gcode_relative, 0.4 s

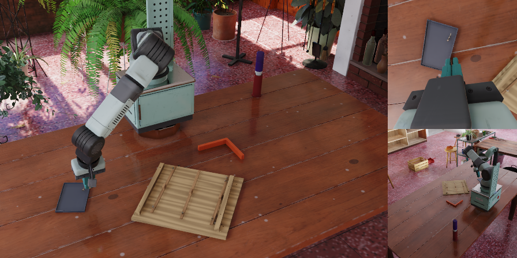R 328 -399 80, -33 1 -94, 2 100 0, 6. Camera 1553 -698 1068, -73 42 -54, 48 88 2

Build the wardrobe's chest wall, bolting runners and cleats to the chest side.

G91 G1 X-24.1 Y-27.3 Z-11.9 A0.5 B12.4 C-9.7 S0.0
